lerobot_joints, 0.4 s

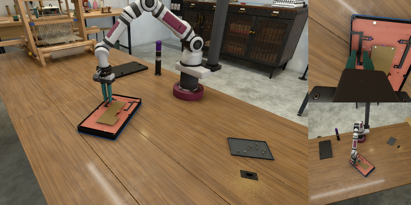R joints 23 46 92 -13 48 114, 412 -173 42, 0 -1 -100, -52 86 -1, 15. Camera 803 615 538, -57 -64 -52, -75 66 1
{"j1.pos": 22.6, "j2.pos": 46.4, "j3.pos": 92.2, "j4.pos": -13.1, "j5.pos": 47.8, "j6.pos": 114.1, "grip.pos": 19}

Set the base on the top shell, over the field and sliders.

{"j1.pos": 22.7, "j2.pos": 45.1, "j3.pos": 92.2, "j4.pos": -13.5, "j5.pos": 49.4, "j6.pos": 113.5, "grip.pos": 19}
